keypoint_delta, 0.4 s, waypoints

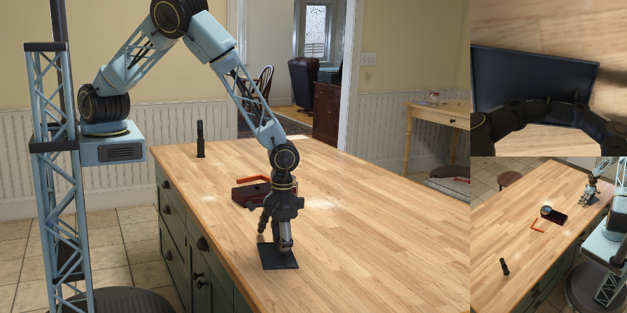R 130 589 1146, 0 100 0, -16 0 99, 0, tips 0 -13 158, 30 118 163, 0 9 160, -30 115 165. Camera 1362, 0 26 96, 100 0 0

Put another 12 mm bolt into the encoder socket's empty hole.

R500494501500500500500500500t500502500i500498501m500498499r500498501
